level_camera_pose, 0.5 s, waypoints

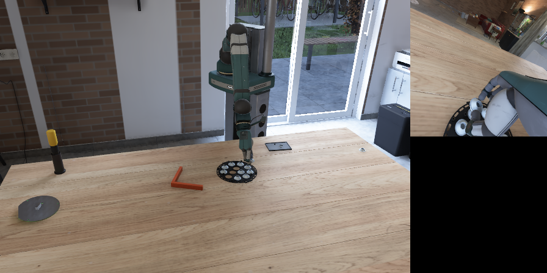R 186 737 1232, 22 97 -5, -25 0 -97, 13, tips 16 27 106, 17 67 107, 7 45 63. Base. Camera 803, 0 45 90, 100 1 0
R546684558522597495475500403013t500500500i500500500m500500500 B500500500

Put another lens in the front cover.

R524692554524597490459500409000t500506497i501494498m500499501
